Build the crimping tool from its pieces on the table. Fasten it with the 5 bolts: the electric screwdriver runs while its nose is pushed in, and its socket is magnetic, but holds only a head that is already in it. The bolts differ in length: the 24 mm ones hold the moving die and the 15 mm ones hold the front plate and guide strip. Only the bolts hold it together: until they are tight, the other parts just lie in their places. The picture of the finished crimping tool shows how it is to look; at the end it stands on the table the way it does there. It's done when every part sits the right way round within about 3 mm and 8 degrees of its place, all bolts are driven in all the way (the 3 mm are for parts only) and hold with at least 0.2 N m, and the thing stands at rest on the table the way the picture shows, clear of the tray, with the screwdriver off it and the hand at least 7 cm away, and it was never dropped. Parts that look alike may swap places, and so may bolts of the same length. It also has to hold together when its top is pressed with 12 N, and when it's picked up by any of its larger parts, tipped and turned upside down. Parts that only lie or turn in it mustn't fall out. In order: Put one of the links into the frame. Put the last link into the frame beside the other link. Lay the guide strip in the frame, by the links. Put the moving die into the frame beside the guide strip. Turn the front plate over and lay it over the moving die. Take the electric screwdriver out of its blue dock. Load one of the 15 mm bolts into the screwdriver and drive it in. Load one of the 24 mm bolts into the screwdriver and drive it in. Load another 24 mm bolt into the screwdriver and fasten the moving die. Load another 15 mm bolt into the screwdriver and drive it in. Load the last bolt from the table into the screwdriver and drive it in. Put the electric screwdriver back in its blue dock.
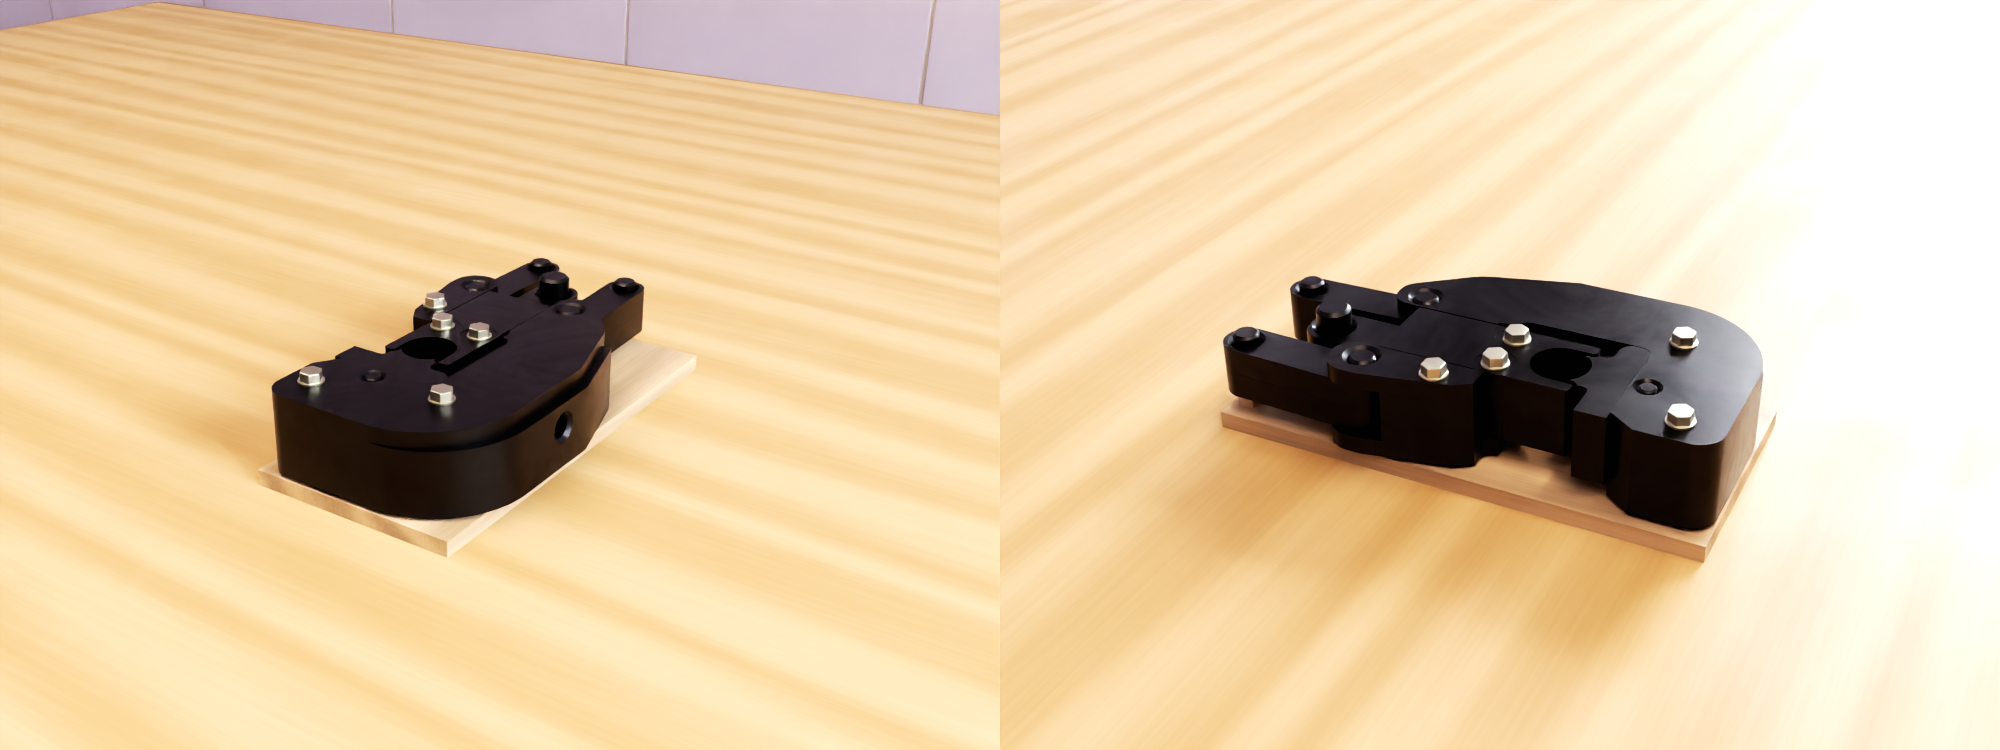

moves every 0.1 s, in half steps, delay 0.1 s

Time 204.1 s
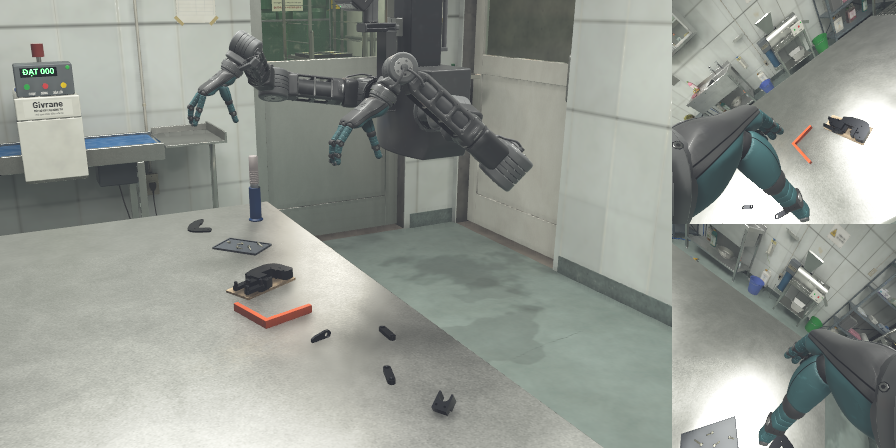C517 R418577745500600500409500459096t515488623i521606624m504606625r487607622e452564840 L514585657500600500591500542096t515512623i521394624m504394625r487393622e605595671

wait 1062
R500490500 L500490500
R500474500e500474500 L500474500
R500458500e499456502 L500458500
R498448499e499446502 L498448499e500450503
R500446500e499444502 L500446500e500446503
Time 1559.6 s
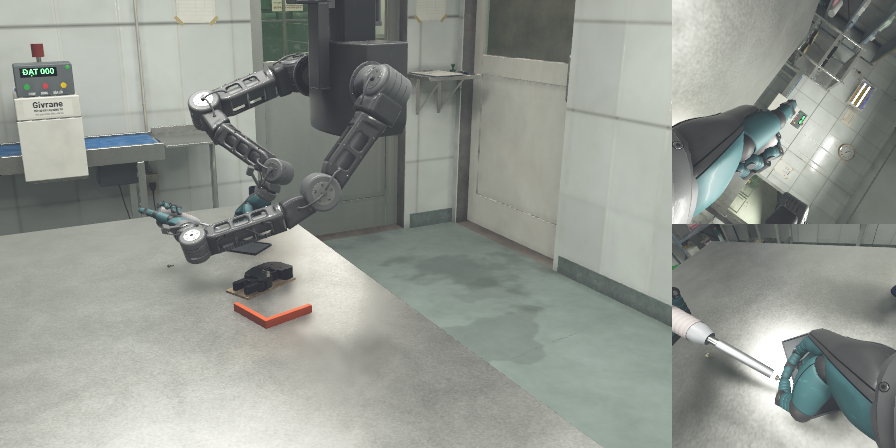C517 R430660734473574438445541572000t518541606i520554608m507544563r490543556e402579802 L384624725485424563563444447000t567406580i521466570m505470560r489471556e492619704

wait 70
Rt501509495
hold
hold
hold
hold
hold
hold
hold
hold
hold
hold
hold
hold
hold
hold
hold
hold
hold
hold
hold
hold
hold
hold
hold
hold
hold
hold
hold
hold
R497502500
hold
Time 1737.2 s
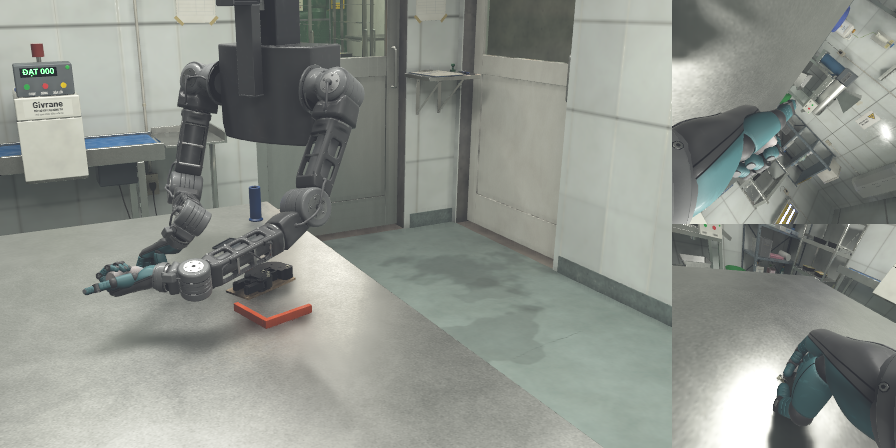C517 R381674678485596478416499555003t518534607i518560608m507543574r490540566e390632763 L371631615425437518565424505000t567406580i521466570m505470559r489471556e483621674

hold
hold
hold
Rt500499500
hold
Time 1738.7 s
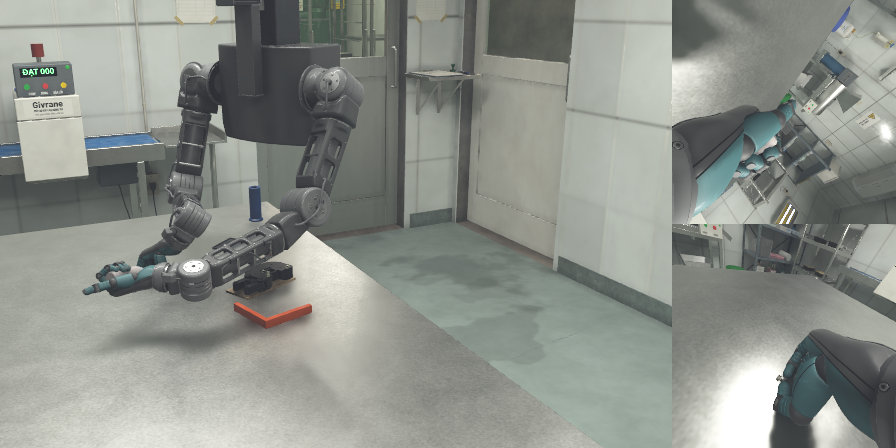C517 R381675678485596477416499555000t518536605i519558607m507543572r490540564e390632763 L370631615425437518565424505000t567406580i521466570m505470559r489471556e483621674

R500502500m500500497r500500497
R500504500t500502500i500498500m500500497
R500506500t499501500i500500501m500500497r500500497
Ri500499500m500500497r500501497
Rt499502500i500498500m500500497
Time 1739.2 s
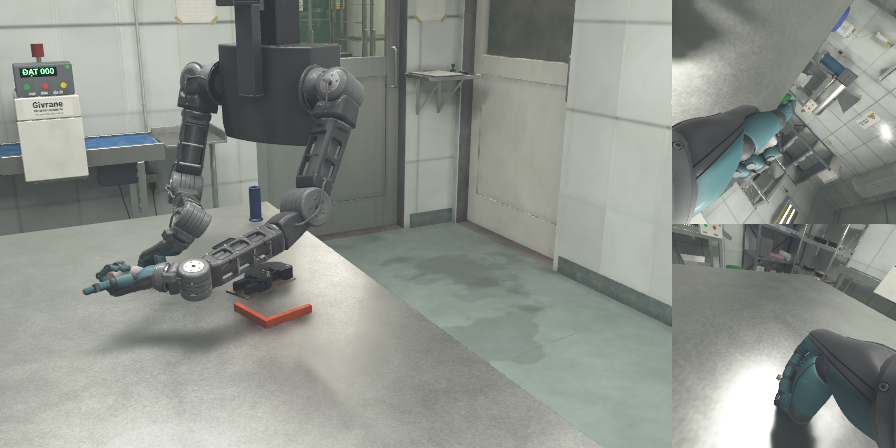C517 R381675678485596477416499555000t518540604i519555606m507543568r490540560e390632763 L370631615425437518565424505000t567406580i521466570m505470559r489471556e483621674

Rt500502500r500501498
Rm500501498r500501498
Ri500497500
Rt500503500m500501498r500501499
Rm500501498r500501499
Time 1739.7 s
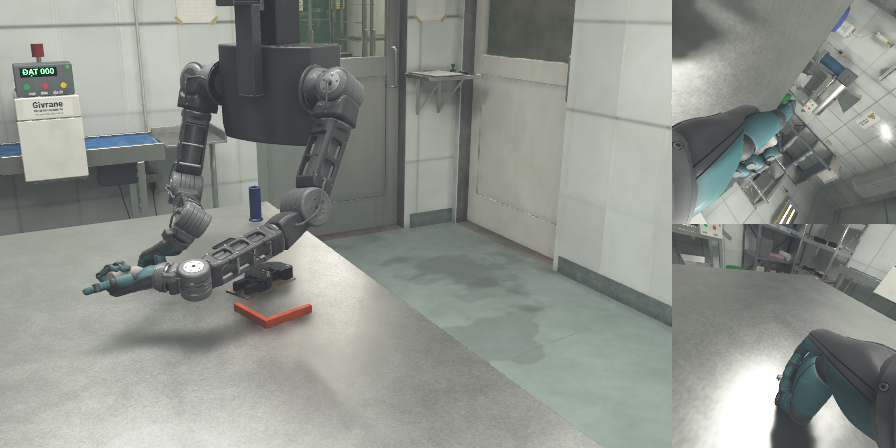C517 R381675678484596477416499555000t518540604i519555606m507544564r490542557e390632763 L370631615425437518565424505000t567406580i521466570m505470559r489471556e483621674

R500504500
Ri501497499
hold
hold
hold
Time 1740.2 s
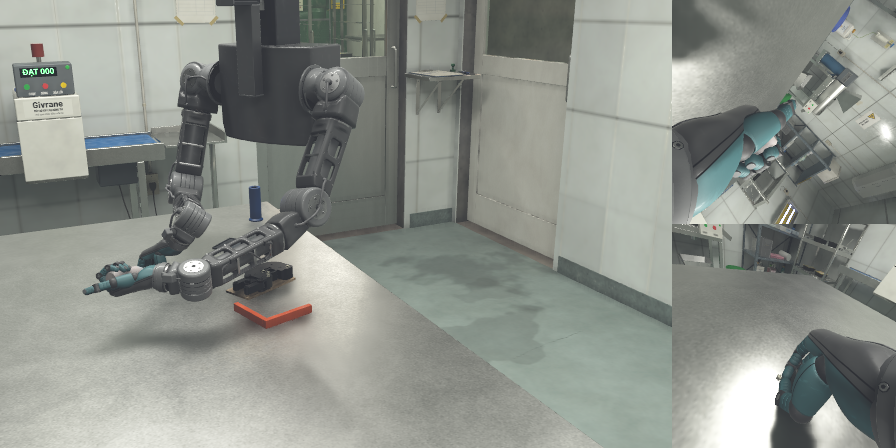C517 R381675678485596477416499555000t518540605i519554607m507545562r490543556e390632763 L371631615425437518565424505000t567406580i521466570m505470559r489471556e483621674

hold
Re636514523
hold
Rt500504498i500496498
hold
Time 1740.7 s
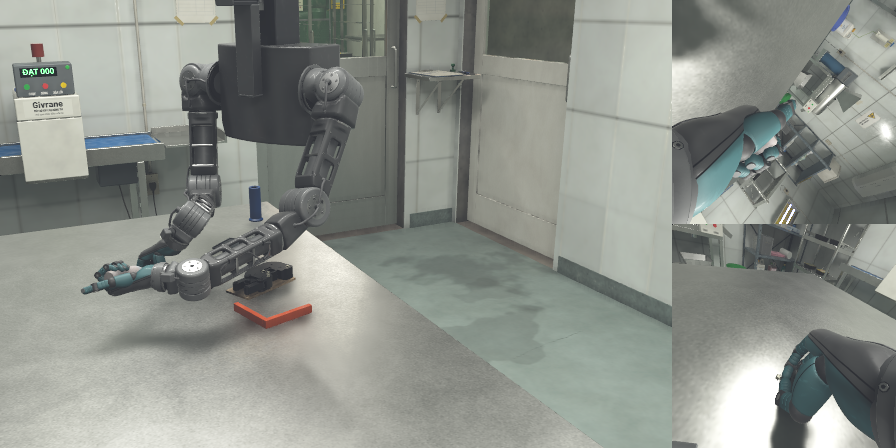C517 R381675677486596477416501555000t518540605i520554607m507545562r490543556e406633765 L370631615425437518565424505000t567406580i521466570m505470559r489471556e483621674

hold
hold
R502502501
R503488503e486500501
R503474503498500499500e472500502
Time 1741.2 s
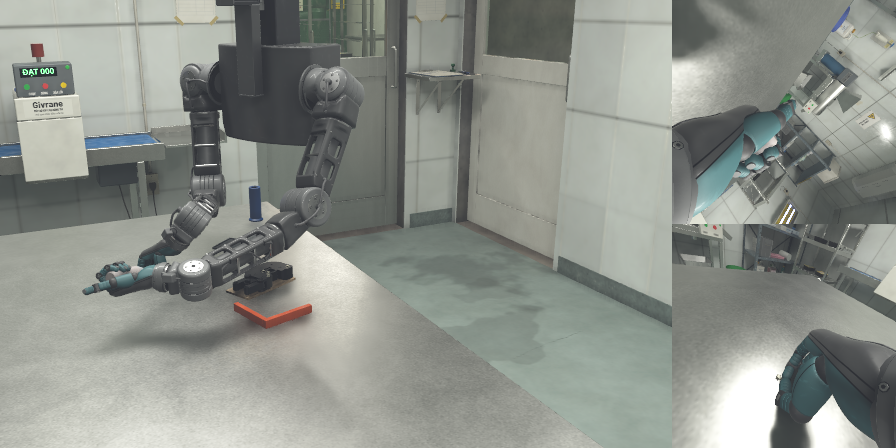C517 R381675677485596477416500555000t518540605i519554607m507545562r490543556e407634765 L370631615425437518565424505000t567406580i521466570m505470559r489471556e483621674

R507468501492496493500e467502508
R513472501491494486500e468504515
R520478501488492484500e471504518
R524484500486490483500e474504520
R526486501487490481500
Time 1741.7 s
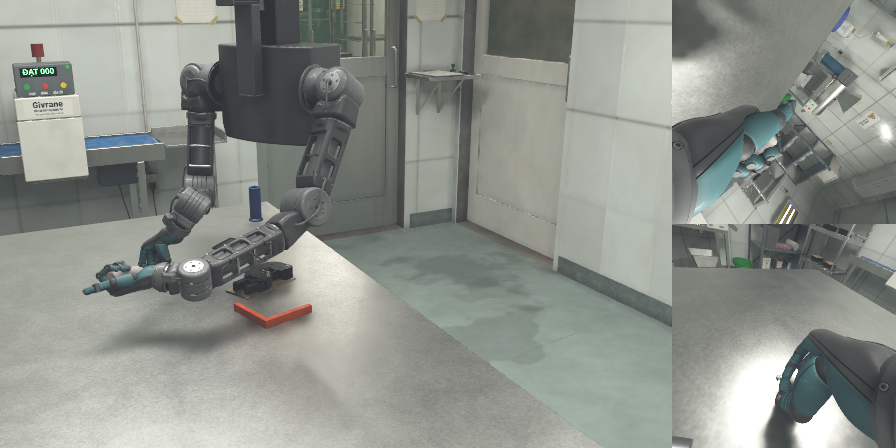C517 R384668678493595470415510551000t518540605i519554607m507545562r490543556e399634768 L371631615425437518565424505000t567406580i521466570m505470559r489471556e483621674

R524486503487490481500
R526488501487490481500
R524490500486490483500
R523490501486490483500e499502526
R523488501486490483500
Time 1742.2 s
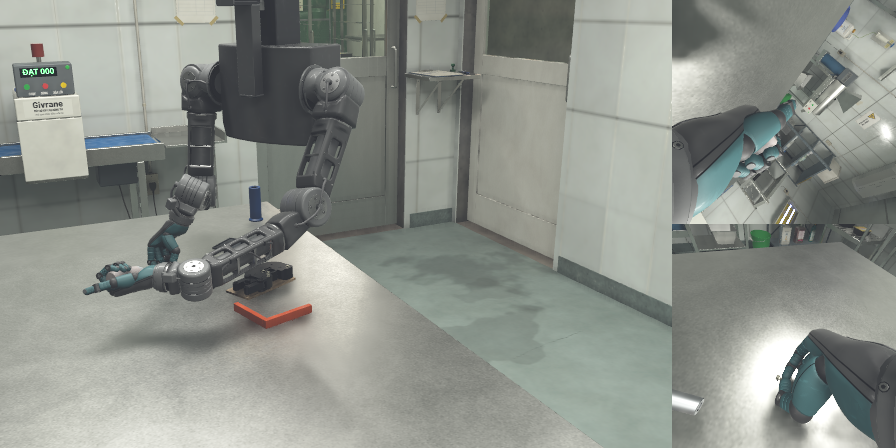C517 R392664678513590459414531540000t518540605i519554607m507545562r490543556e399636775 L371631615425437518565424505000t567406580i521466570m505470559r489471556e483621674

R523488498486492483500
R523488498487492481500e490502521
R524488500487490481500e472500520
R523488498486490483500e463498521
R524488500486490483500e463498521
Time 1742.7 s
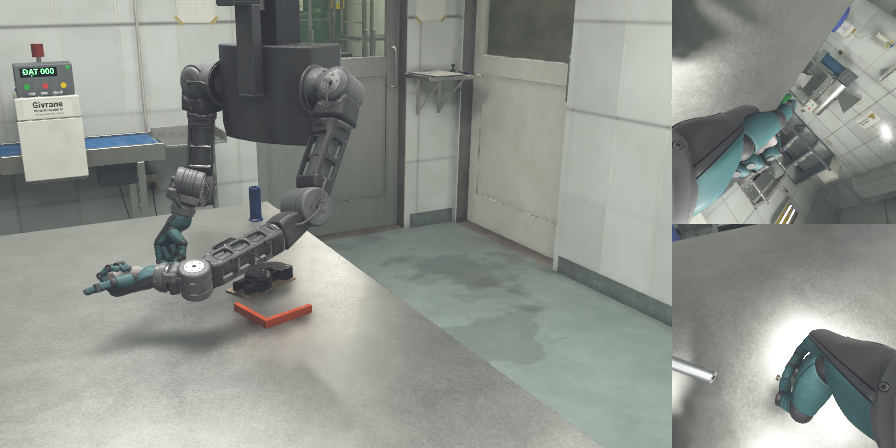C517 R399661677532581450418550528000t518540605i519554607m507545562r490543556e397636781 L371631615425437518565424505000t567406580i521466570m505470559r489471556e483621674

R524490500486490483500e464496519
R520492499489492485500t501504499e471496518
R514494499492494488500e478496513
R508496499495496493500
hold
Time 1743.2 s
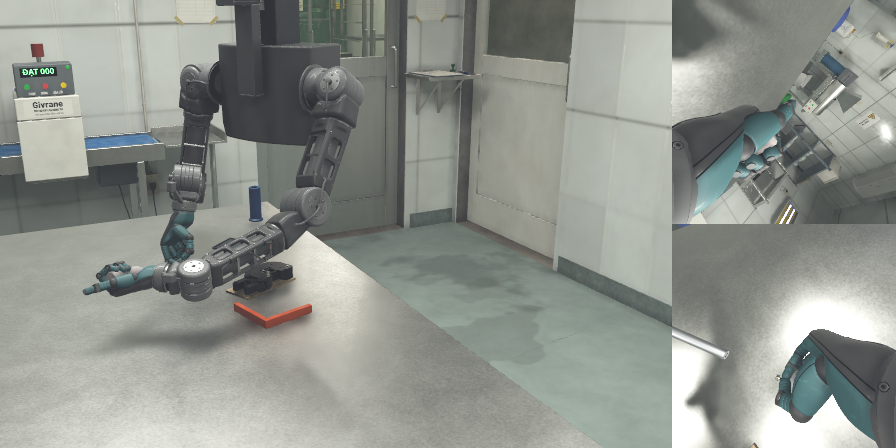C517 R405658677546569444424563515000t518541606i519554607m507545562r490543556e388635786 L371631615425437518565424505000t567406580i521466570m505470559r489471556e483621674

hold
Rt501503498
hold
hold
R500500500t501504497i501495497
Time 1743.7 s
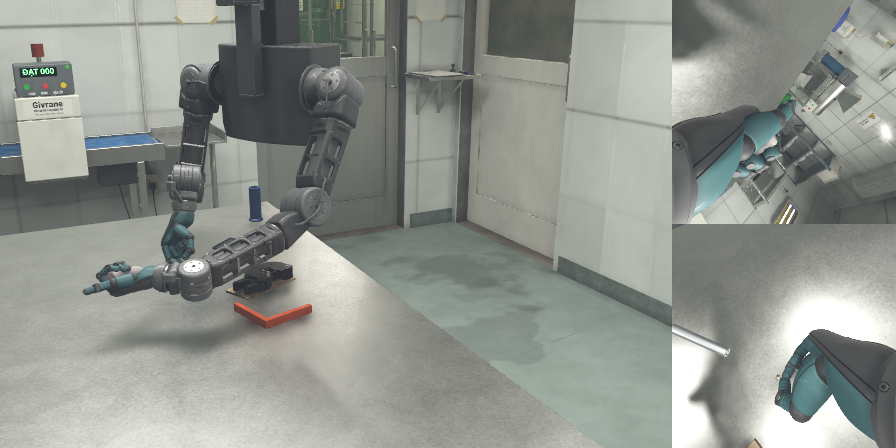C517 R406658677547568444424564514000t518541606i519554607m507545562r490543556e388635786 L371631615425437518565424505000t567406580i521466570m505470559r489471556e483621674

Rt501507496i502493496m500500501
hold
Rt501508496i501492496
Ri500492495
Rm500500499
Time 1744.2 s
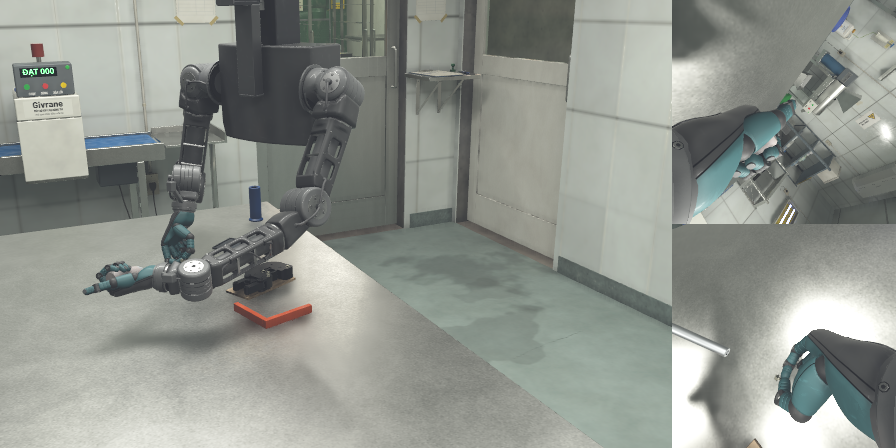C517 R406658677547568444424564514000t519541605i520554607m507545563r490543556e388635786 L371631615425437518565424505000t567406580i521466570m505470559r489471556e483621674

hold
hold
hold
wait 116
R500500500498500496500 L499500504
R500502500497498492500 L501500508501502498500
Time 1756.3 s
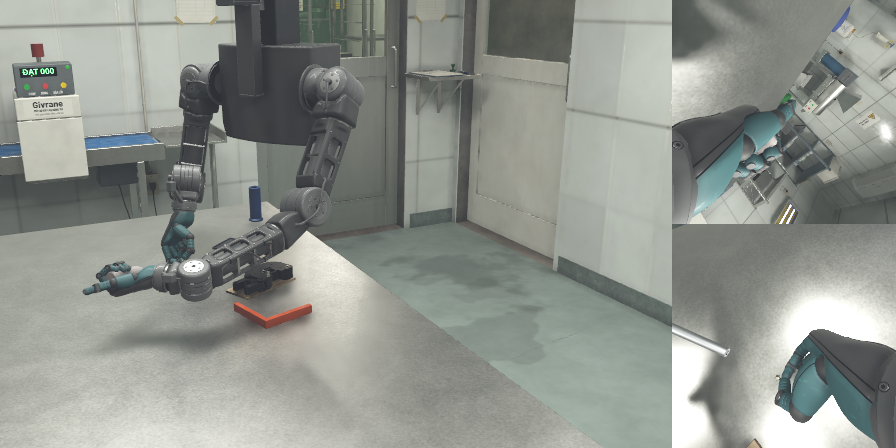C517 R406658677547568444424564514000t518541606i519554607m507545562r490543556e388635786 L371631615425437518565424505000t567406580i521466570m505470559r489471556e483621674

R499502502495498488500 L502502515
R497502500493498486500 L503502518
R500502500493496486500 L503504521500502500500
R498500499493496486500 L503506521500504500500
R498500499495496485500 L503504521
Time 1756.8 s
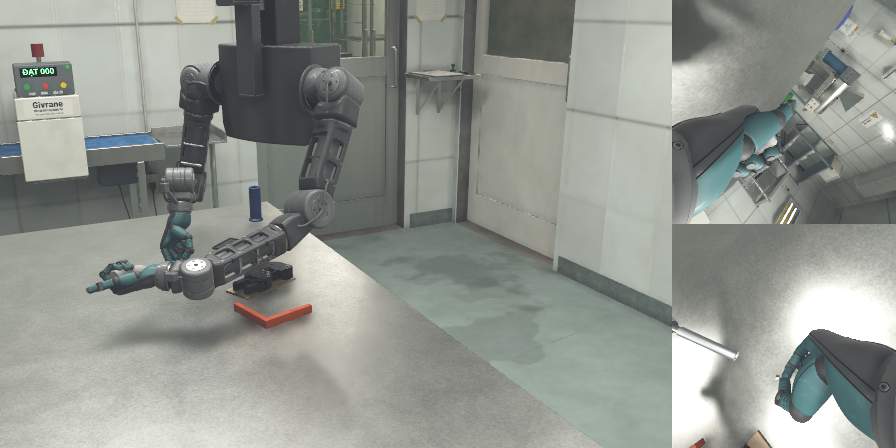C517 R406658677556560442432572509000t518541606i519554607m507545562r490543556e388635790 L371632620425437519565424504000t567406580i521466570m505470559r489471556e485623676

R497502500496496486500 L502504523500502497500
R500502500495496488500 L503504524500504497500e519508506
R500500500493498486500 L506504524
R500502500493498486500 L506504524500502500500
R498502499493498486500 L502504525500504500500
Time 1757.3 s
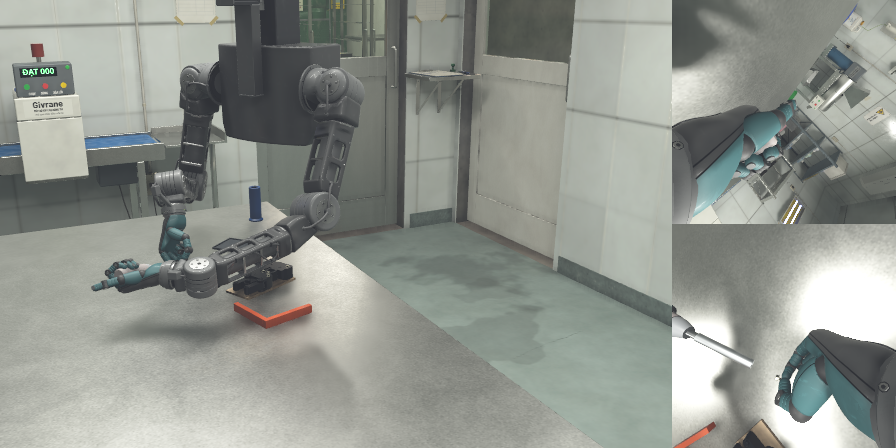C517 R406658677565549442442581503000t518541606i519554607m507545562r490543556e388635793 L372634626425437521565424503000t567406580i521466570m505470559r489471556e489626679

R498500499493496486500 L500504524
R496500499493496486500e489496509 L501500520
R497500500495498488500 L502500515500502497500
R497500500496498489500 L502502513
R500498500497498492500 L503500505
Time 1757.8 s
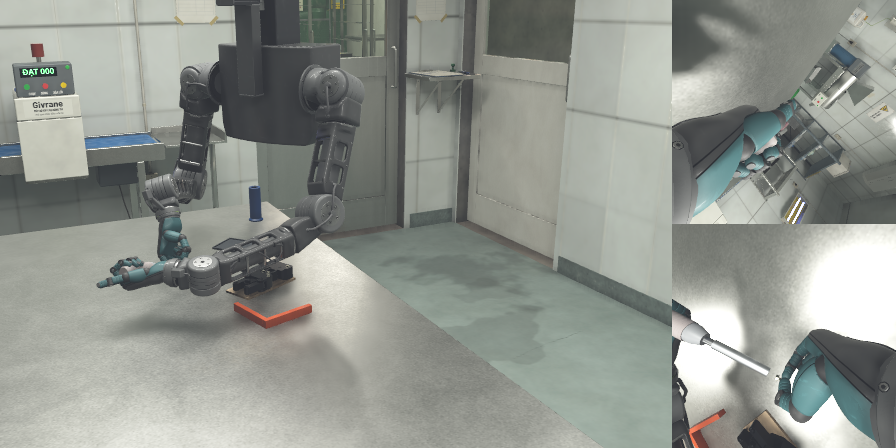C517 R406657677572537441452588497000t518541606i519554607m507545562r490543556e387634796 L373635632425438523565424502000t567406580i521466570m505470559r489471556e492628682

L502500501
Ri502491494
R498500499
hold
hold
hold
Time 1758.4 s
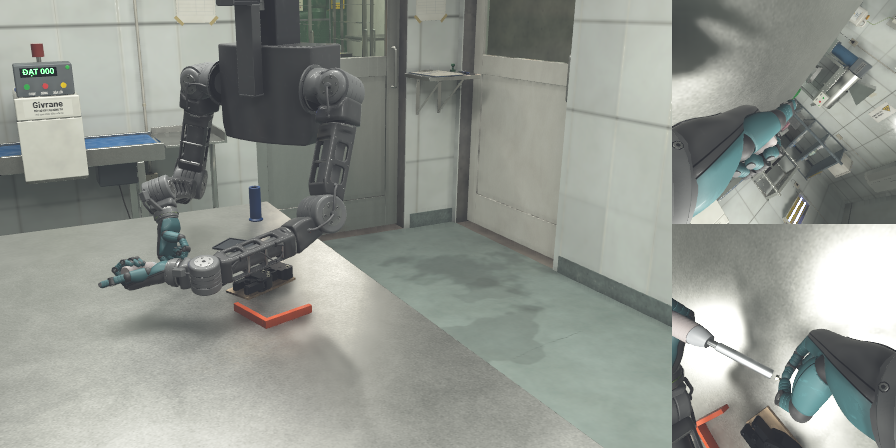C517 R406657677573533441456589495000t518541606i519554607m507545562r490543556e386634797 L374635633425438523564423502000t567406580i521466570m505470559r489471556e493628682

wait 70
Rt501507497
hold
hold
Rt501507496
hold
hold
hold
hold
hold
hold
hold
hold
hold
hold
hold
hold
hold
hold
hold
hold
hold
R500500497
R500498494
R498498493
hold
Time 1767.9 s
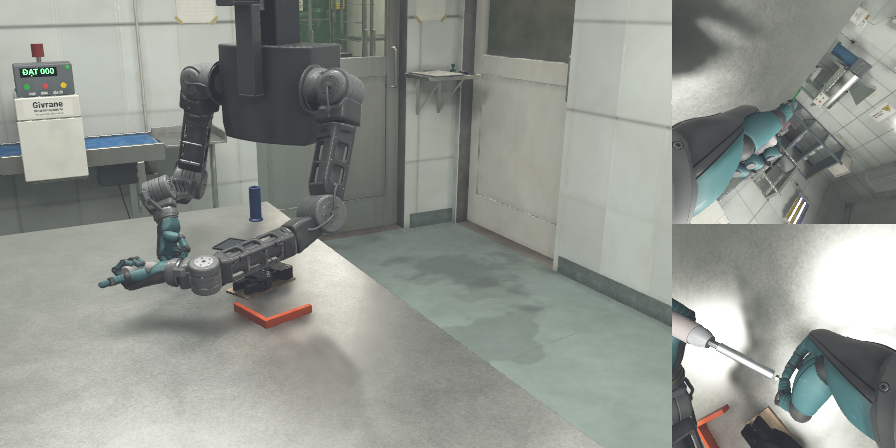C517 R406657676573533441456589495000t518541606i519554607m507545562r490543556e386634796 L374635633425438523564423501000t567406580i521466570m505470559r489471556e493628682

hold
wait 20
R500500497
R498498496
R497498495
R497500495
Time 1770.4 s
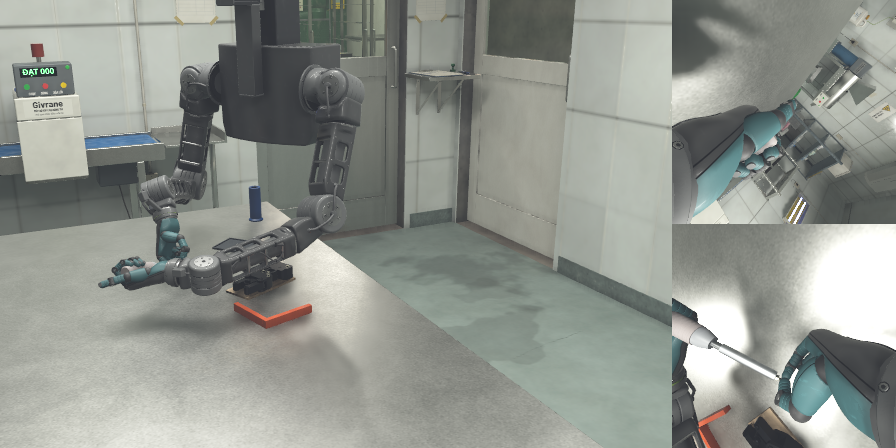C517 R406657675574533441456589495000t518540606i519554607m507545562r490543556e386634795 L374635633425438523564423502000t567406580i521466570m505470559r489471556e492628682

R497500495
R498498496
hold
hold
hold
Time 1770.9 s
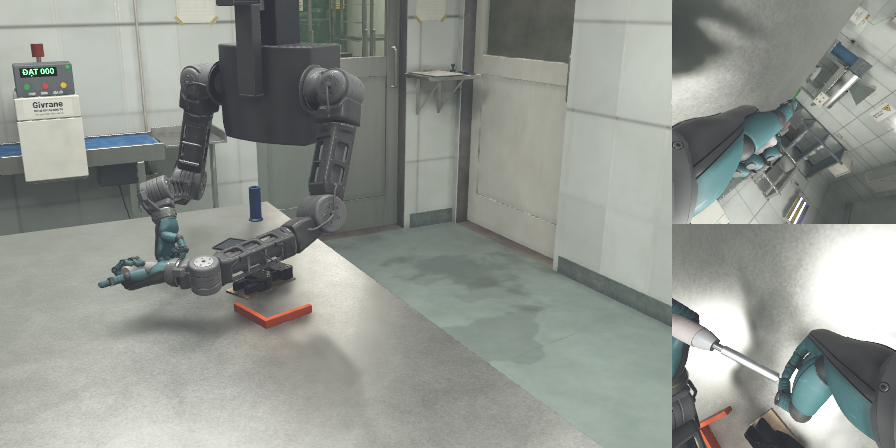C517 R405657675573533441456589495000t519540606i519554607m507545562r490543556e386634794 L374635633425438524564423501000t567406580i521466570m505470559r489471556e492628682

hold
hold
hold
L500498500500500500500
hold
hold
hold
hold
hold
hold
hold
hold
hold
hold
hold
hold
hold
hold
hold
hold
hold
hold
hold
hold
hold
hold
hold
hold
hold
hold
hold
Rt500507497
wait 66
Ri502491493
hold
hold
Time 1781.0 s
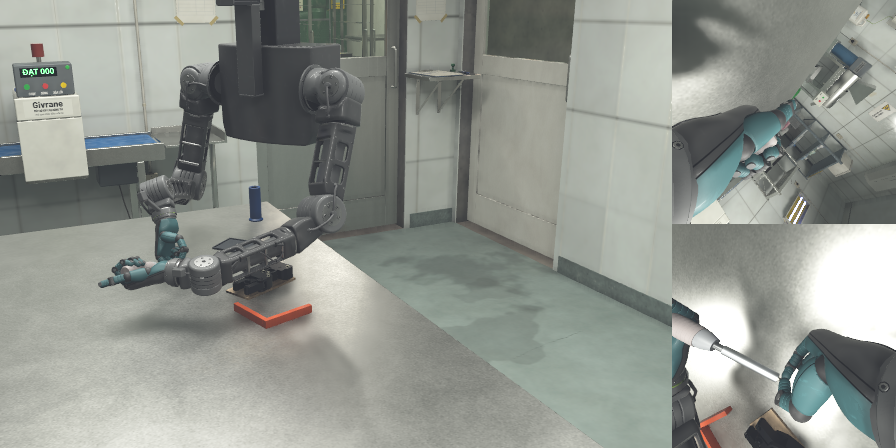C517 R405657675573533441456589495000t518541606i520554608m507545562r490543556e386634794 L374635633426438524565424501000t567406580i521466570m505470559r489471556e492628682

hold
hold
hold
hold
hold
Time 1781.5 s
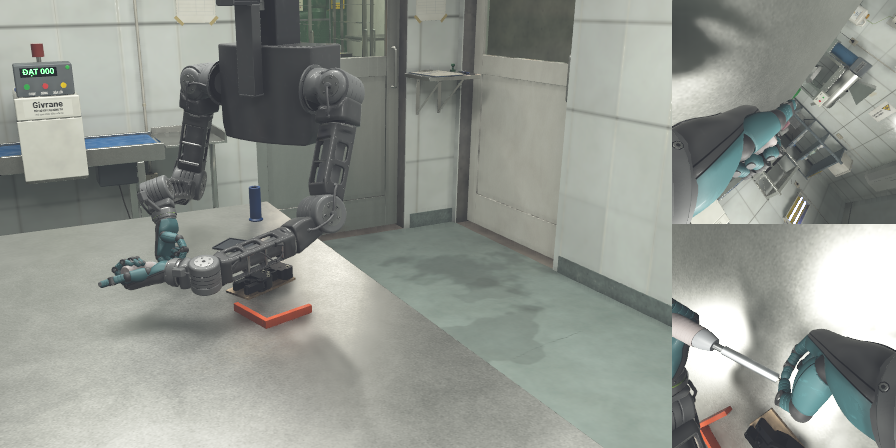C517 R405657675573533441456589495000t518540606i520553607m507545562r490543556e386634794 L374635633426438524565424501000t567406580i521466570m505470559r489471556e492628682

Rt501508496 L498500499
Rt501509495i500494498
hold
hold
Ri501493496
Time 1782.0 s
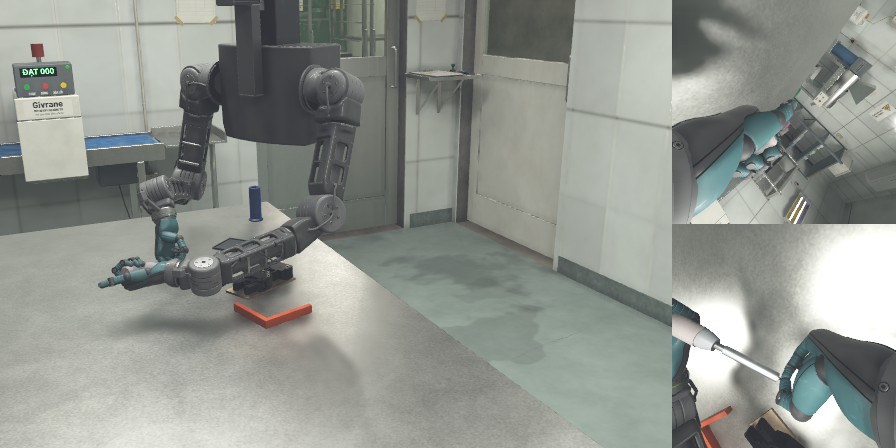C517 R405657674573533441456589495000t518542606i519552607m507545562r490543556e386634794 L374635633426438524565424502000t567406580i521466569m505470559r489471556e492628682

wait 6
Rt501505497i501496498m500500502r500499502
Rt500499499i500502500m500499507r500499505
Rt500494500i499507501m500498509r500500507
Rt500493500m499500506r500498508
Rt500495501m499500506r500499505
Rt500496501i499503501m500500502r500499503
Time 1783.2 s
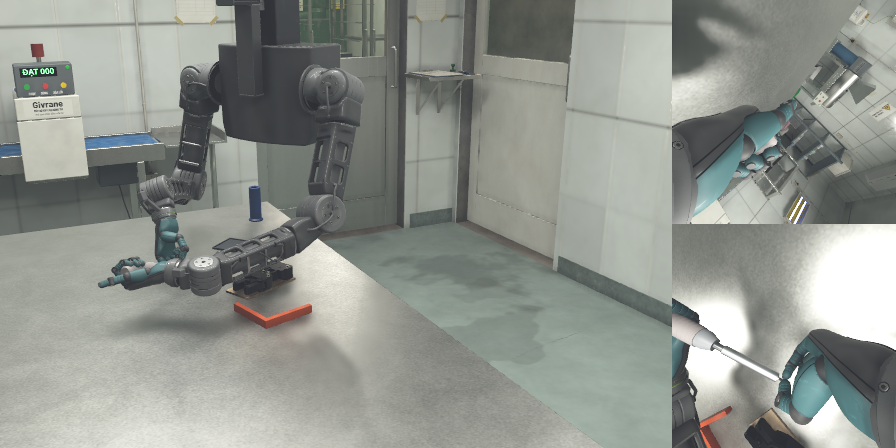C517 R405657675574533441456589495000t518537606i519557607m507543571r490542563e386634794 L374635633426437524565424502000t567406580i521466569m505470559r489471556e492628682

Rm500500502
Rm500500501 L498498499
L498498496
hold
hold
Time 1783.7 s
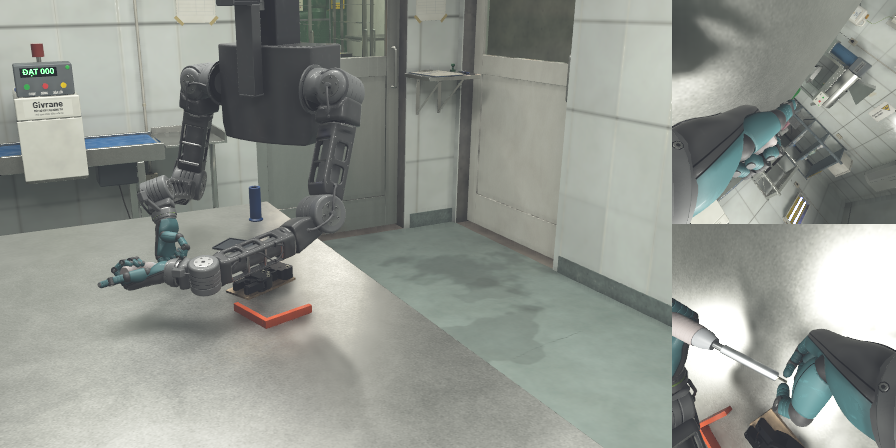C517 R405657675574533441456589495003t518533607i518560608m506543574r490541566e386634794 L374635633426437524565424502000t567406580i521466569m505470559r489471556e492628682

L498498499
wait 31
L493496486
L488492471
L507484480496504505500
L537474506488506514500
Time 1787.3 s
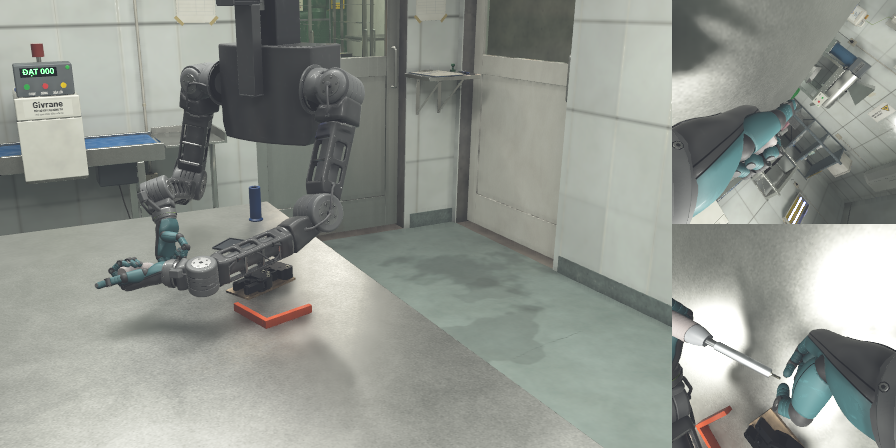C517 R405657675573533441456589495003t518533607i518560608m506543574r490541566e386634794 L372634630426437524565424501000t567406580i521466569m505470559r489471556e490626680

L565470532484508518500
R503502503 L577466546483510522500e561518521
R510496501502496501500 L580464548482512524500
R521490497502490504500 L581462550480512525500
R538482499502484507500 L579464553480510525500
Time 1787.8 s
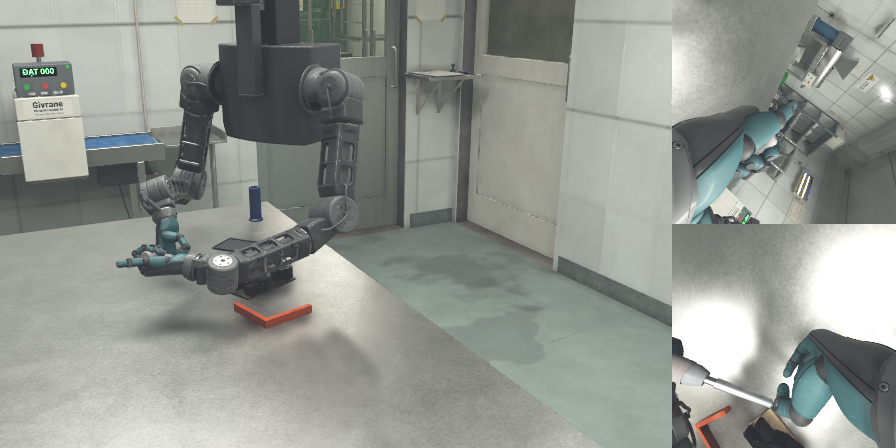C517 R406656675574534442455589495003t518533607i518560608m506543574r490541566e386634794 L389625638440430539577437506000t567406580i521466569m505470559r489471556e502630684

R554474505501476508500 L573468556480510525500
R562472509502472510500 L573468556482512524500e544508528
R562474511502472513500 L575462554482512524500
R562474511502472513500 L576460553480512525500
R559476514504470514500 L576460553480512525500
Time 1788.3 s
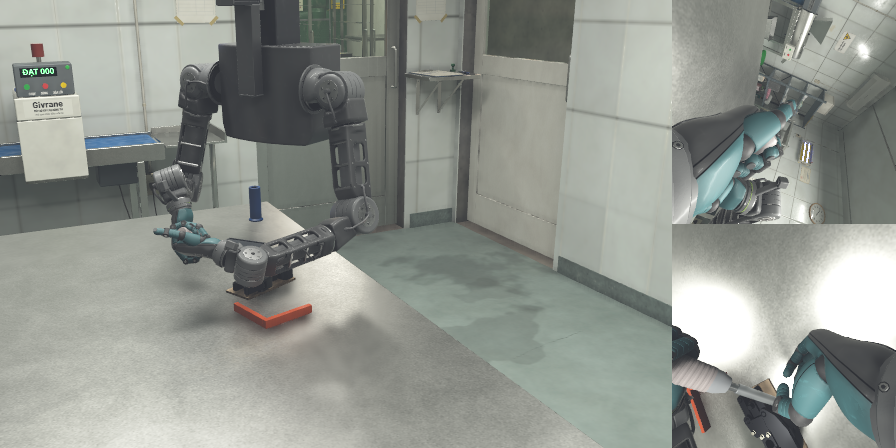C517 R420650677581542459449585486003t518533607i518560608m506543574r490541566e385634788 L411616653461427556590458507000t567406580i521466569m505470559r489471556e515633694

R552476516504472514500 L574460552480512525500
R545480518502474513500 L574462549480512525500
R534484516502480510500 L577464551480512525500
R522488511502486507500 L582464553480510525500
R512494505502492504500 L583464551480510525500
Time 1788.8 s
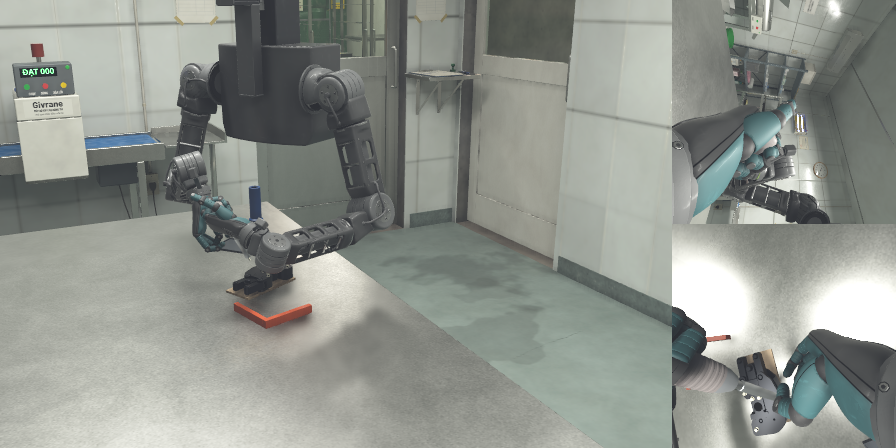C517 R434645682583552480444579476003t518533607i518560608m506543574r490541566e384634779 L433606668484433572598481503000t567406580i521466569m505470559r489471556e526633702

L582466553480512525500
R500500500 L576478550480512525500
L568496546482510524500e536488513
L546516532488508516500
L521530513
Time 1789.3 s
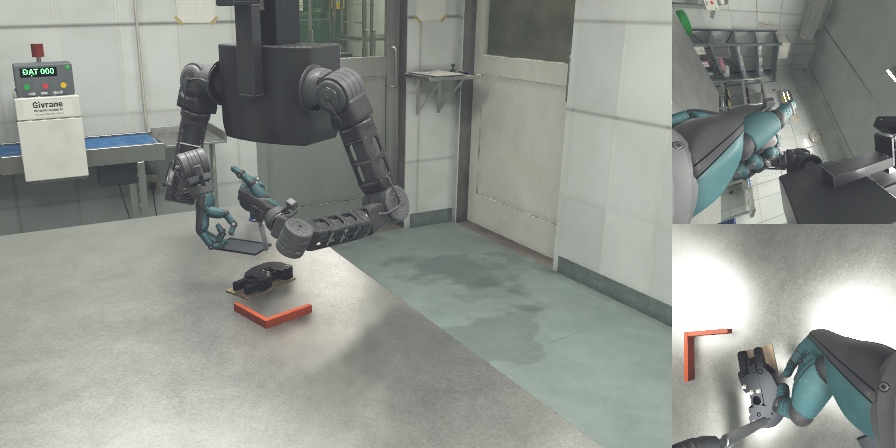C517 R435644683583554484444578474003t518533607i518560608m506543574r490541566e384634778 L456600683507446584600505495000t567406580i521466569m505470559r489471556e538630709

L504526501497502503500
hold
hold
L500500500
hold
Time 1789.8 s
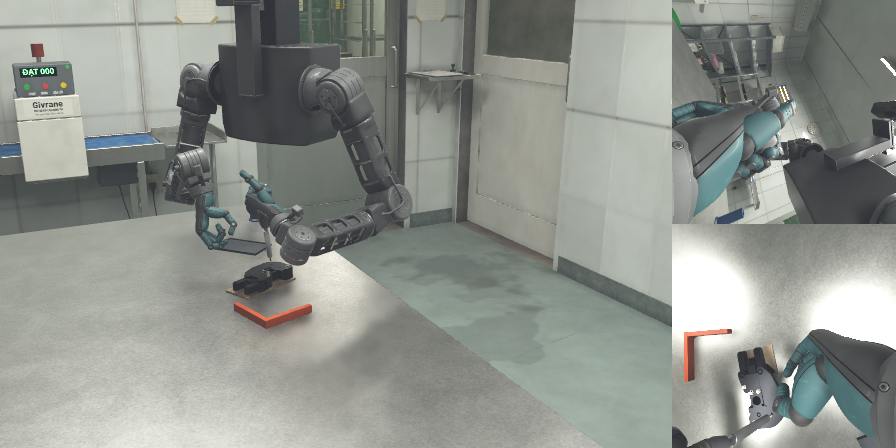C517 R435644683583554484444578474003t518533607i518560608m506543574r490541566e384634778 L458604684509448585600507493000t567406580i521466569m505470559r489471556e537630709

hold
hold
hold
hold
hold
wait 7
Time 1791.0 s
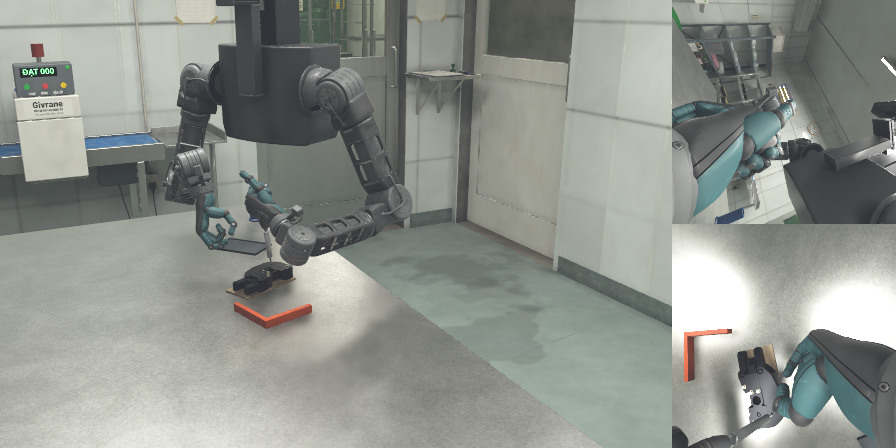C517 R435644683583554484444578474003t518533607i518560608m506543574r490541566e384634778 L458605684509448585600507493000t567406580i521466569m505470559r489471556e537630709

hold
hold
hold
hold
hold
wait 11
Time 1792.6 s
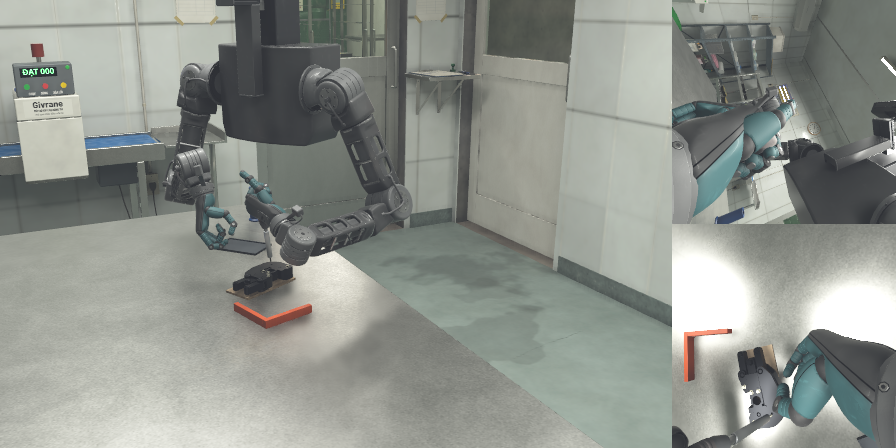C517 R435644683583554484444578474003t518533607i518560608m506543574r490541566e384634778 L458605684509448585600507493000t567406580i521466569m505470559r489471556e537630709

hold
hold
hold
hold
hold
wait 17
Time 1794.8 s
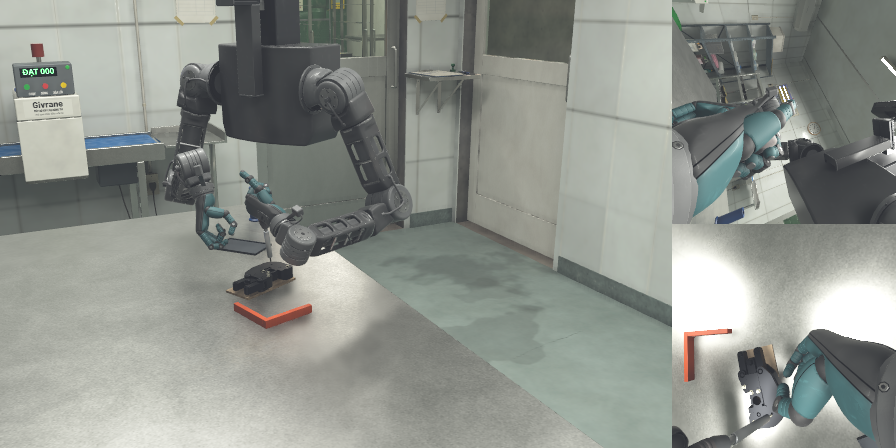C517 R435644683583554484444578474003t518533607i518560608m506543574r490541566e384634778 L458605684509448585600507493000t567406580i521466569m505470559r489471556e537630709

hold
hold
hold
hold
hold
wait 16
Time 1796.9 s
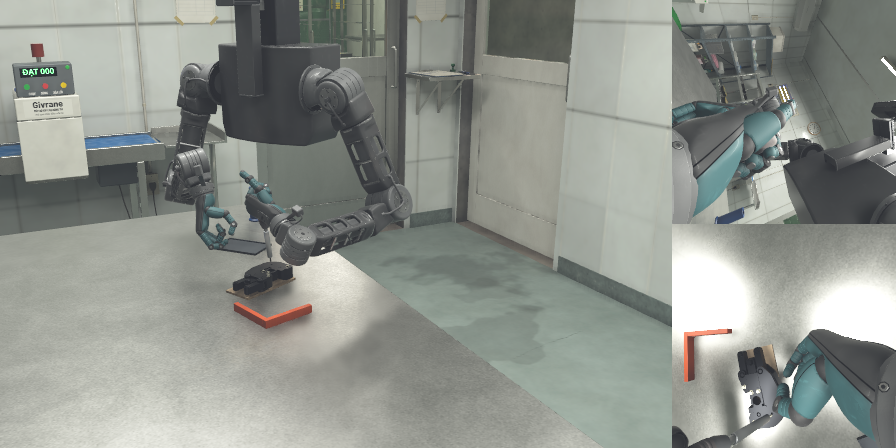C517 R435644683583554484444578474003t518533607i518560608m506543574r490541566e384634778 L458605684509448585600507493000t567406580i521466569m505470559r489471556e537630709

hold
hold
hold
hold
hold
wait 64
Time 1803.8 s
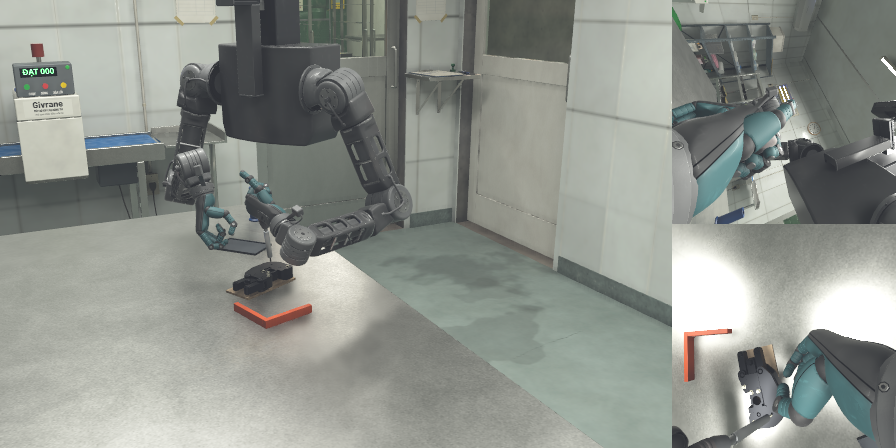C517 R435644683583554484444578474003t518533607i518560608m506543574r490541566e384634778 L458605684509448585600507493000t567406580i521466569m505470559r489471556e537630709

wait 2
L500502500
L500506497501500498500
L500508497
L501508498
L501506498
